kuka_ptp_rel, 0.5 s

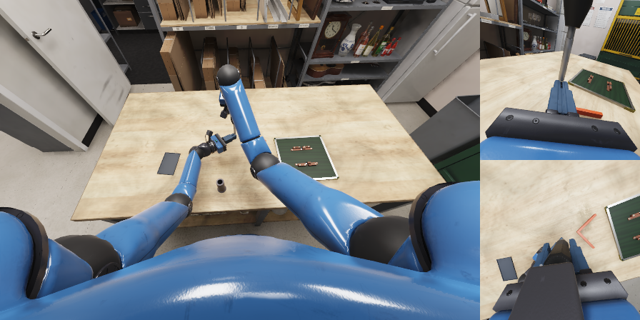R joints -23 47 80 -11 -109 27, 679 -6 309, 34 -6 -94, -17 -99 0, 37. L joints -3 23 53 95 -57 76, 670 -1 138, 50 -86 -6, -86 -50 0, 2. Torso joints 678. Base. Camera 99 -4 829, 52 -3 -86, -6 -100 0

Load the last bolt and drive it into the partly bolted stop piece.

R: PTP_REL {A1 0.20, A2 0.32, A3 -0.92, A4 0.09, A5 0.62, A6 -0.05}
R: GRIP(27.2)
L: GRIP(0.0)
